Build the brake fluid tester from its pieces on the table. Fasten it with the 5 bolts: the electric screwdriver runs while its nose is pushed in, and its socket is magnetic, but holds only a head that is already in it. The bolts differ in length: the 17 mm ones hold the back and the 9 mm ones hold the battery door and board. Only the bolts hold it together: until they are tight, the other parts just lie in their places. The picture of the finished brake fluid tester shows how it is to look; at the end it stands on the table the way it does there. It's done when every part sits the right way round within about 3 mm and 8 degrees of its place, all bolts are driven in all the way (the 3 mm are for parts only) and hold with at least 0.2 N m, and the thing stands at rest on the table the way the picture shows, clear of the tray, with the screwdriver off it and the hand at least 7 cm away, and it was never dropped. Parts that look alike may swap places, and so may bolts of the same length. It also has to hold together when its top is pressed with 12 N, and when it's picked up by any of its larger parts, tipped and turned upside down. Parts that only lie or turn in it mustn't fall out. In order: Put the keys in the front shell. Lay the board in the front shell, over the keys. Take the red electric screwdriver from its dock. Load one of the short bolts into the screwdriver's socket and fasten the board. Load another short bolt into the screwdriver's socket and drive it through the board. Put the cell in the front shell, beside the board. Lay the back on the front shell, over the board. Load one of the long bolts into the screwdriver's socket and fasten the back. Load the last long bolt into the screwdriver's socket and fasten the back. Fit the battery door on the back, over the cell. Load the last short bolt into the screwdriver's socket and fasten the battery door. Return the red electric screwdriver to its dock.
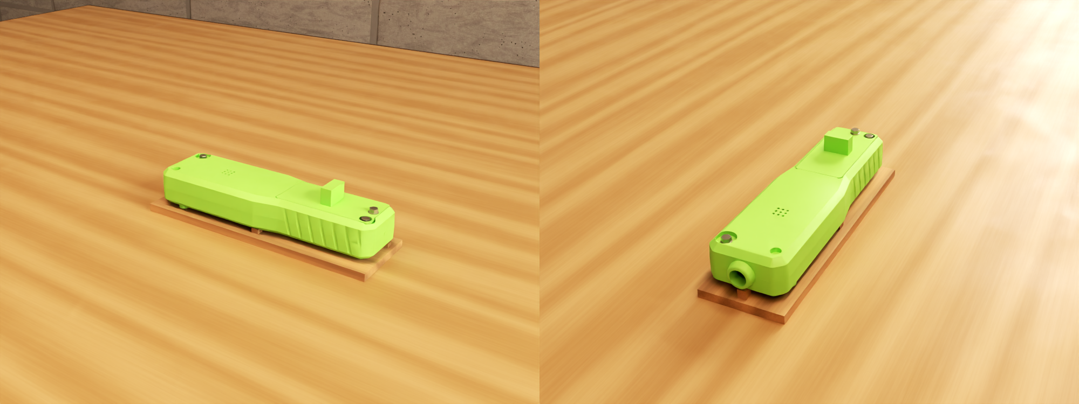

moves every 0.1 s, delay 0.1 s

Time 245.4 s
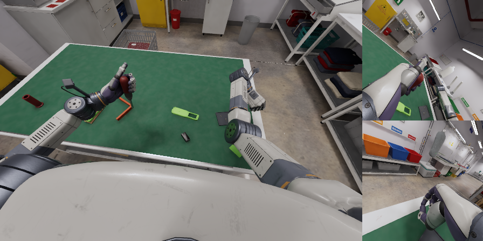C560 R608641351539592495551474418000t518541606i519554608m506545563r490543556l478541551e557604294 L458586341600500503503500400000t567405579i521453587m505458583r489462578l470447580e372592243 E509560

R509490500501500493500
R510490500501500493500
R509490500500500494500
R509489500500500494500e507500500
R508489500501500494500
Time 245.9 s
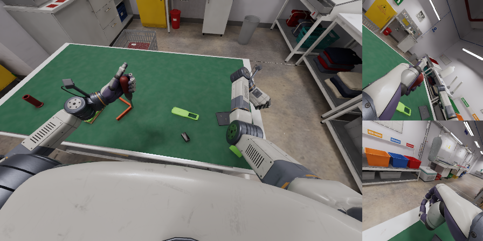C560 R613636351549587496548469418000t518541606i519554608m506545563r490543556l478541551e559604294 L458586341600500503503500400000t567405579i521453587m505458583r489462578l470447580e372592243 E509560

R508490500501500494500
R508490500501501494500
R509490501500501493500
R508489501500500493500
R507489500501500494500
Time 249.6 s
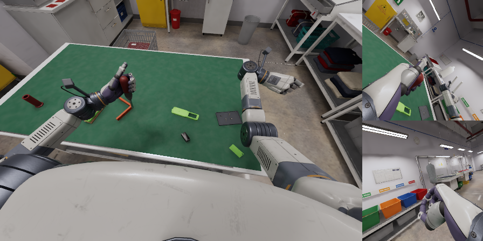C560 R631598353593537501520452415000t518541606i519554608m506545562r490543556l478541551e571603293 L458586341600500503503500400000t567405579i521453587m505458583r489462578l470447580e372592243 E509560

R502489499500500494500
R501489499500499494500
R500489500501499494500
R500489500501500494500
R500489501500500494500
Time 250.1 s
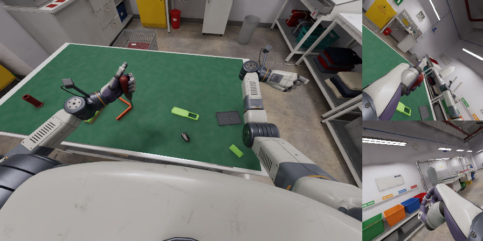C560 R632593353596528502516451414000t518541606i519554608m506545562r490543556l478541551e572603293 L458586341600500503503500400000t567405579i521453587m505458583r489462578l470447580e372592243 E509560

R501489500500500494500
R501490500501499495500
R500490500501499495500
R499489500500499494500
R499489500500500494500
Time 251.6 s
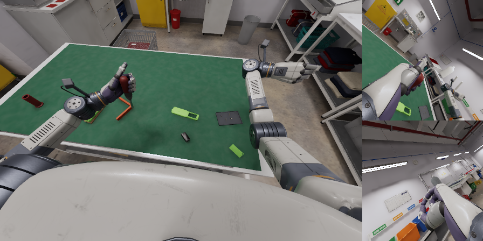C560 R630575353600497505502450413000t518541606i519554608m506545562r490543556l478541551e578602292 L458586341600500503503500400000t567405579i521453587m505458583r489462578l470447580e372592243 E509560

R498491500500499495500
R497490500500500495500
R497490500500500494500
R497491499501499494500
R497491499501499494500
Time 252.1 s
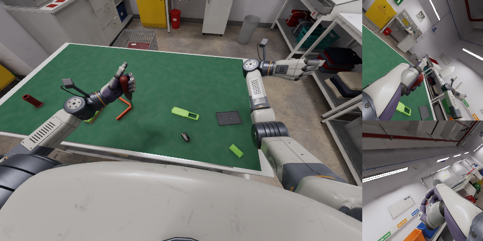C560 R629569353599487506498451413000t518541606i519554608m506545562r490543556l478541551e579602292 L458586341600500503503500400000t567405579i521453587m505458583r489462578l470447580e372592243 E509560

R497491500500499494500
R497490501500499494500
R497491501500499495500
R496491500501500495500
R495491500501500494500
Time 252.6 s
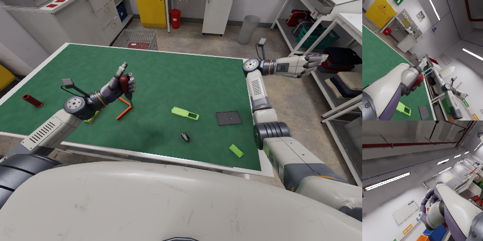C560 R627565354597477507495451413000t518541606i519554608m506545562r490543556l478541551e581601292 L458586341600500503503500400000t567405579i521453587m505458583r489462578l470447580e372592243 E509560

R495491500500499494500
R496491500500499495500
R496492500500499495500
R496491500500499494500
R496492500500499494500
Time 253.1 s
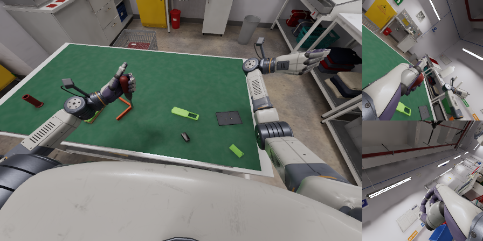C560 R624560354594468508491452412000t518541606i519554608m506545562r490543556l478541551e582601292 L458586341600500503503500400000t567405579i521453587m505458583r489462578l470447580e372592243 E509560

R496492500500499494500e499500500
R495492500500499494500
R495493500500500495500
R495493500501500494500
R495492500501499494500
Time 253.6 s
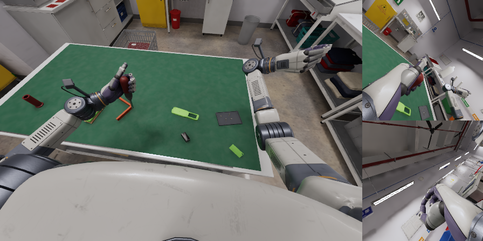C560 R622556354590458509487454412000t518541606i519554608m506545562r490543556l478541551e583601292 L458586341600500503503500400000t567405579i521453587m505458583r489462578l470447580e372592243 E509560

R495493500500499495500
R494493500500499495500
R494494501500499494500e497502500
R494493501500499494500
R493494500500499494500
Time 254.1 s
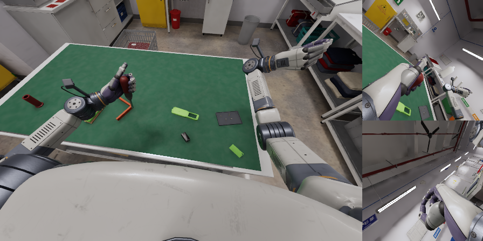C560 R618552355586449510484455412000t518541606i519554608m506545562r490543556l478541551e583601291 L458586341600500503503500400000t567405579i521453587m505458583r489462578l470447580e372592243 E509560

R493493499500499494500
R494494499500499495500
R494493500500499495500
R493493501500499494500
R492494501500499494500e497501500
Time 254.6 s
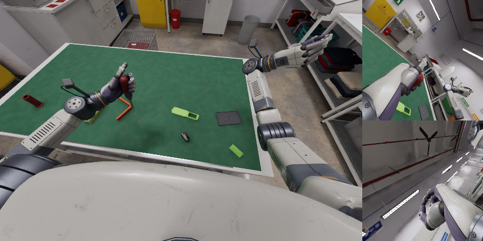C560 R615548355581442512482457412000t518541606i519554608m506545562r490543556l478541551e584601291 L458586341600500503503500400000t567405579i521453587m505458583r489462578l470447580e372592243 E509560

R493494500500499495500
R493494500500499495500e495503500
R493494500500499494500
R493495500500499494500
R495496499
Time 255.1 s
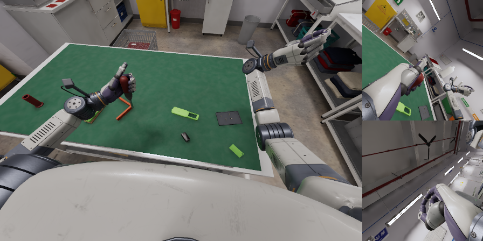C560 R611545355574434513479459411000t518541606i519554608m506545562r490543556l478541551e583602291 L458586341600500503503500400000t567405579i521453587m505458583r489462578l470447580e372592243 E509560

R497498499500500498500
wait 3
R501500500
R500500500
R497498500500500498500
R494496500500499495500 L500500499
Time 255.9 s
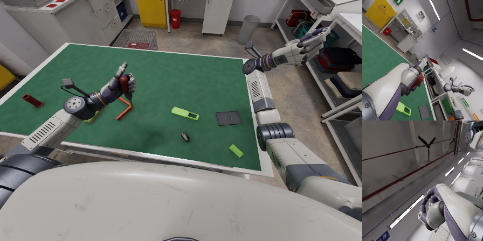C560 R610544355572432513478459411000t518541606i519554608m506545562r490543556l478541551e583601291 L458586341600500503503500400000t567405579i521453587m505458583r489462578l470447580e372592243 E509560

R493494500500499494500
R493494500500499494500
R493495500500499495500
R492496500500499495500
R492496500500499494500
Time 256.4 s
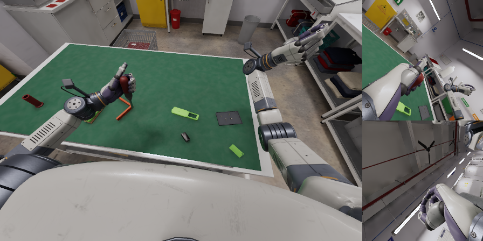C560 R605541355565426515476461411000t518541606i519554608m506545562r490543556l478541551e585601291 L458586341600500503503500400000t567405579i521453587m505458583r489462578l470447580e372592243 E509560

R492496500500499494500
R492496500500499494500
R491496500500499494500
R492497500499499495500
R493497500499499495500
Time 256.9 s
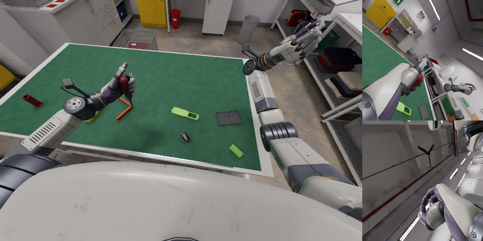C560 R601539355557419516474464411000t518541606i519554608m506545562r490543556l478541551e586601290 L458586341600500503503500400000t567405579i521453587m505458583r489462578l470447580e372592243 E509560

R492497500500499494500
R491497500500499494500
R491498500500499495500
R491498499500499495500
R492497499500499494500
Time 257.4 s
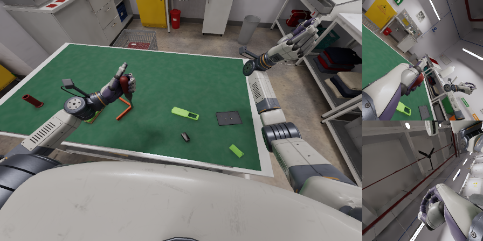C560 R596538356549415517472466410000t518541606i519554608m506545562r490543556l478541551e587600290 L458586341600500503503500400000t567405579i521453587m505458583r489462578l470447580e372592243 E509560

R492498500499499494500
R492499500499499494500
R491499500500499495500
R491499500500499495500
R490499500499499494500
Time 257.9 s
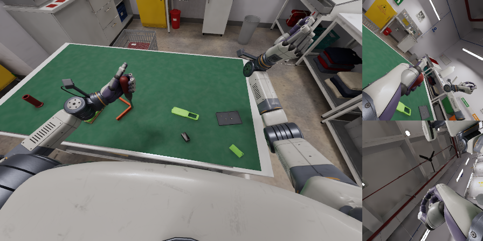C560 R591536356540410519470468410000t518541606i519554608m506545562r490543556l478541551e589600289 L458586341600500503503500400000t567405579i521453587m505458583r489462578l470447580e372592243 E509560

R491499500499499494500
R492499500500499495500
R492499500500499495500
R491500500499499494500
R491500500499499494500
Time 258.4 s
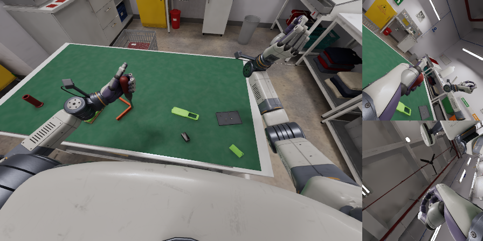C560 R587536356531407520469470410000t518541606i519554608m506545562r490543556l478541551e590599289 L458586341600500503503500400000t567405579i521453587m505458583r489462578l470447580e372592243 E509560

R491500499500499494500
R492500499500499495500
R491500499499499495500
R490501499499499495500
R490502500500499494500
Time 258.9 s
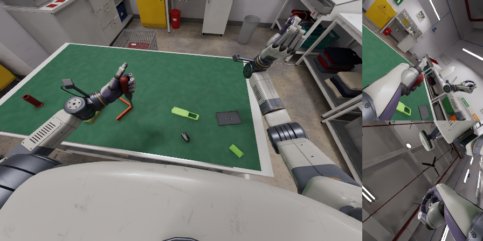C560 R581536356521405522468472410000t518541606i519554608m506545562r490543556l478541551e592599288 L458586341600500503503500400000t567405579i521453587m505458583r489462578l470447580e372592243 E509560

R491502500500498494500e505496500
R492501500499499494500
R492501500499499494500
R492501500499499495500
R491502500499499495500
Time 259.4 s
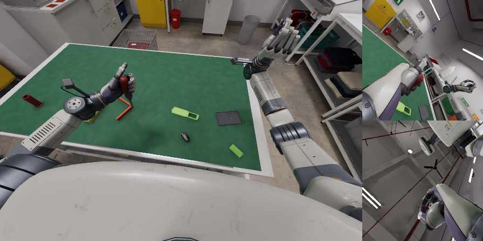C560 R576537356510403523467475409000t518541606i519554608m506545562r490543556l478541551e594598288 L458586341600500503503500400000t567405579i521453587m505458583r489462578l470447580e372592243 E509560

R490503500499499494500
R491503500500499494500
R492502500500499495500
R492502500499499495500
R491502499499499494500
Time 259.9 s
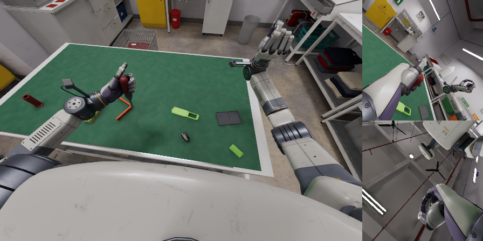C560 R571538356501403524466477409000t518541606i519554608m506545562r490543556l478541551e595597288 L458586341600500503503500400000t567405579i521453587m505458583r489462578l470447580e372592243 E509560

R491502499499499494500
R491502499499499494500
R491503499499499495500
R491504499500499495500
R491505500499499494500
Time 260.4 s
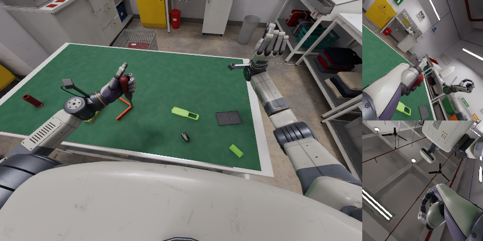C560 R566539356492404526465478409000t518541606i519554608m506545562r490543556l478541551e597597287 L458586341600500503503500400000t567405579i521453587m505458583r489462578l470447580e372592243 E509560

R491505500499499494500
R491505499499499494500
R492504499499499495500
R492504499499499494500
R492505499499499494500
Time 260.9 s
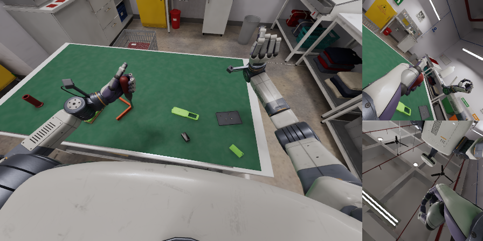C560 R560542356481406527465480408000t518541606i519553608m506545562r490543556l478541551e598596287 L458586341600500503503500400000t567405579i521453587m505458583r489462578l470447580e372592243 E509560

R492505499500499494500
R492505499499499495500 L501500501
R492505499499499495500
R492506499499499494500 L502500501499500500500
R492506499499499494500 L502500501
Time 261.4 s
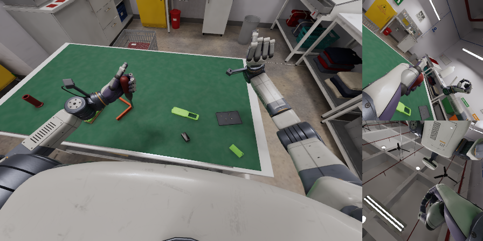C560 R556545355471409528465483408000t518541606i519553608m506545562r490543556l478541551e599596286 L458586341600500503503500400000t567405579i521453587m505458583r489462578l470447580e372592243 E509560

R492506499499499494500 L502500501
R492506499499499495500 L502500502500499500500
R492506499499499495500 L503501503499499500500
R492507499499499494500 L504501503
R493506499499499494500e505495500 L504501502499500500500
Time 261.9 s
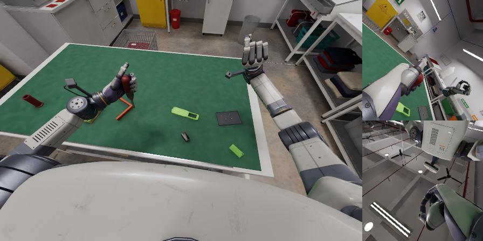C560 R551548355462412529465484408000t518541606i519553608m506545562r490543556l478541551e600595286 L460586342600499503503498400000t567405579i521453587m505458583r489462578l470447580e372592245 E509560

R496503499 L502500501
hold
L500500500
hold
hold
hold
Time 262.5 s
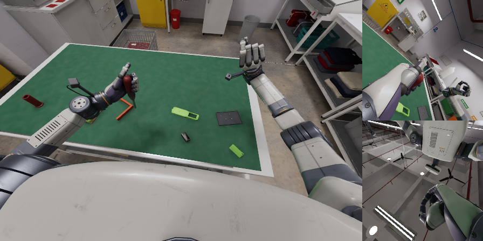C560 R549550355458414530465485408000t518541606i519553608m506545562r490543556l478541551e601594286 L460587343600498503503498400000t567405579i521453587m505458583r489462578l470447580e372592245 E509560

R499502500500500499500 L501500500500500500500
R496504500500499497500 L503501501499500499500
R494506499499499495500 L505501503r500501496
R493507499499499494500 L506500504499499499500
R493508499499499494500 L506501504498499499500
R494507498499499494500 L507502503498500499500
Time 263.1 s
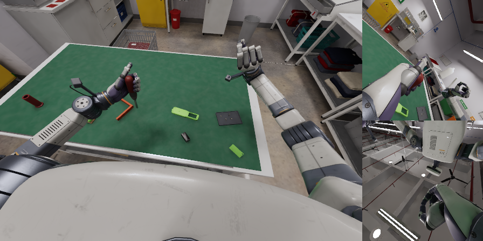C560 R547553355452418530465487407000t518541606i519553608m506545562r490543556l478541551e602593286 L462587344600496504504496400000t567405579i521453587m505458583r489462578l470447580e373593248 E509560

R493508498499499494500 L507502504498500499500
R493508498499499494500 L508501504l500501499
R493509499499499494500 L508501504499500499500
R494509499499500494500 L509501505498500499500
R494510499499499494500 L510502505498500498500
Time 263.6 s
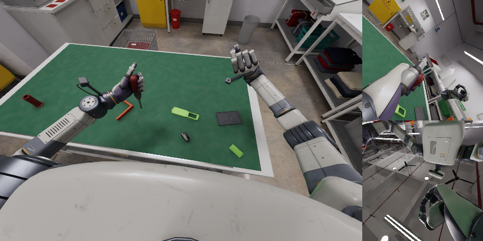C560 R543557354443424531465489407000t518541606i519553608m506545562r490543556l478541551e603593285 L466588346600493504504493400000t567405579i521453587m505458583r489462578l470448579e374595252 E509560

R494510498499499494500 L511501505498500499500l501501499
R494509498499499495500 L511502505498500499500
R494509498498499495500 L511501505498500499500
R493510499498499494500 L512501505498500498500i500501494m501500495
R494510499499500494500 L514500505499500498500
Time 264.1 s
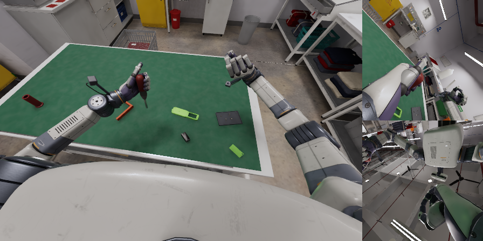C560 R539563353435431531466490407000t518541606i519553608m506545562r490543556l478541551e604592285 L472589349599490504503489401000t567405579i521453587m505458583r489462577l471448579e376596258 E509560

R495509498499500494500 L515500504499500498500
R496510497499499494500 L515500504499500499500l500501499
R496510497499499494500 L515499504499501499500
R495510498499499494500 L515499504498501498500m500500495
R495509498499499494500 L515499504498501498500
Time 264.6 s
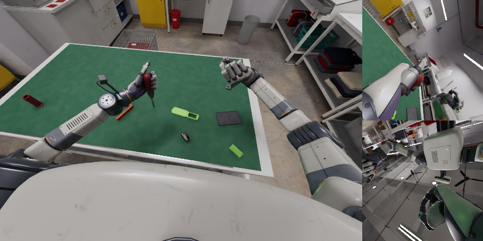C560 R536568352428439532466492406000t518541606i519553608m506545562r490543556l478541551e606592284 L480589352599486504502487401000t567405579i521454587m505458583r489463577l471448579e379598265 E509560

R496510498499499494500 L516499503499501499500
R496511498499499494500 L516498502500501499500
R496511498499500495500 L516497501500501499500
R496510498499500494500 L516497501499501499500
R496511498498499494500 L515497502499502499500
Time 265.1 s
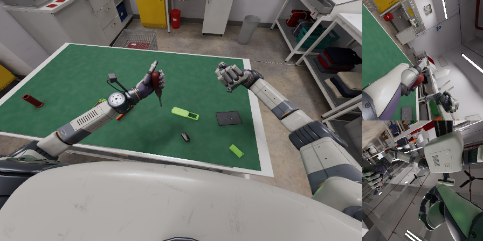C560 R534574351422447532466493406000t518541606i519553608m506545562r490543556l478541551e607591284 L488588353598482502499486401000t567405579i521454587m505458583r489463577l471448579e382599272 E509560

R496510498499499494500 L515497502500502499500
R496511498499499494500 L516497501500502499500
R497510498499499494500e504495500 L516496500500502499500
R496512497498499494500 L516496500500502499500
R497512497499500494500 L516497500500502499500
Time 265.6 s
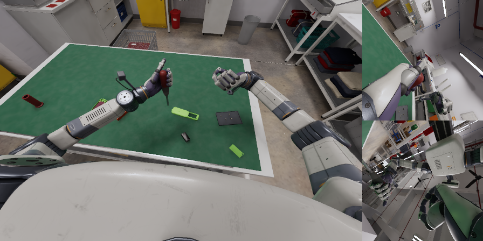C560 R531580350416456532467495406000t518541606i519553608m506545562r490543556l478541551e608589284 L496586354598479498495485401000t567405579i521454587m505458583r489463577l471448579e386600279 E509560

R497512498499500494500 L515497500500502499500
R498512498499499494500 L515496499501502499500
R498512497499499494500 L515495498501503500500
R499512496499499494500 L516496498501503500500
R499512496499500494500 L516495498501503499500
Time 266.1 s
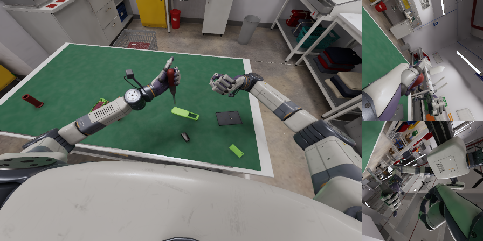C560 R530587349412466532467496406000t518541606i519553608m506545562r490543556l478541551e609589283 L504584353597477494490487401000t567405579i521454587m505458583r489463577l471448579e390601285 E509560

R499511497498500494500 L516496497501503499500
R498512497498499494500 L516496496501503500500
R498513497499499494500 L515497496501503500500
R498513497499499494500 L515496496502504500500
R499512496499499494500 L515496495502504500500
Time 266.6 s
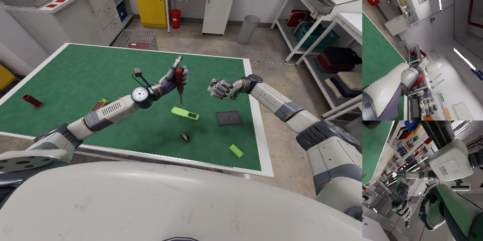C560 R529593348408475532468497405000t518541606i519553608m506545562r490543556l478541551e610588283 L512583352596475489486488402000t567405579i521454587m505458583r489463577l471448579e394602288 E509560

R500512496499500494500 L515495495502504500500
R500513496499500494500 L515496494502504500500
R499514496499499494500 L514497494502504500500
R499514496499499493500 L514497494502504501500
R499515496498500493500 L513497494502504501500
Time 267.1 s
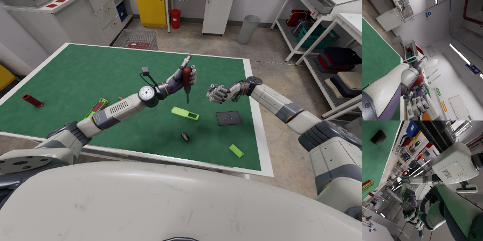C560 R529600346406486531469499405000t518541606i519553608m506545562r490543556l478541551e611588282 L520581349595475481478492403000t567405579i521454587m505458583r489463577l471448579e400604292 E509560

R500515495498500493500 L513498493502505501500
R501514495499499494500 L513499492502505501500
R502513496499499494500 L512499492503505501500
R502514496499499494500 L511499491503505501500r500500496
R502513497499500494500e503495500 L510500492502505501500e506499505
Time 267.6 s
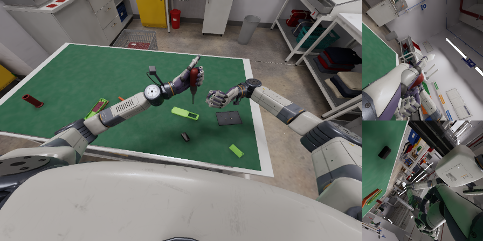C560 R529609344405499530470500405000t518541606i519553608m506545562r490543556l478541551e612587282 L527580344593477471469496405000t567405579i521454587m505458583r489463577l471448579e405606295 E509560

R502512496499500493500 L509499492502506502500
R501512496499499494500 L508500492503505502500r500500496
R501512495499499494500 L507501492503505502500
R502512496499500494500 L506502492502505502500m500500495
R503511497499500495500 L505501493502505503500l500501499
